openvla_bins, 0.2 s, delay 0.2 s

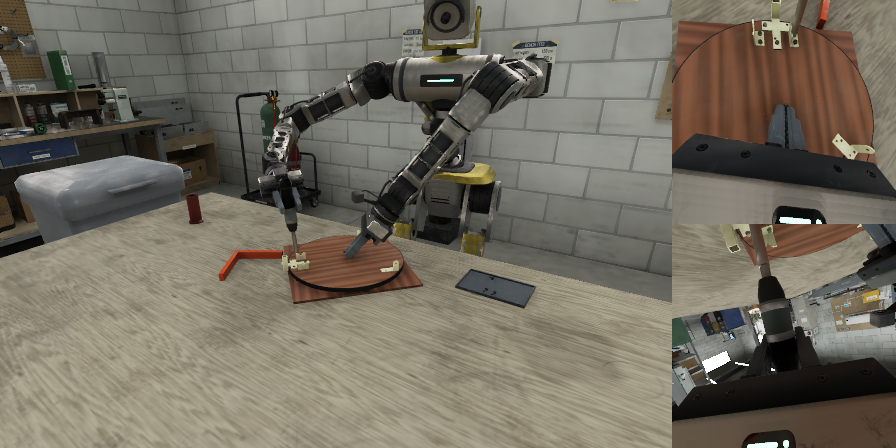R -110 -42 961, 31 59 -74, 95 -21 23, 30. L 36 72 1019, -61 73 32, 6 -36 93, 2. Base. Camera 481, -4 -93 -37

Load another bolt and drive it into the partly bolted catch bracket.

126 129 127 130 131 123 1 128 128 128 128 128 128 0 128 128 128
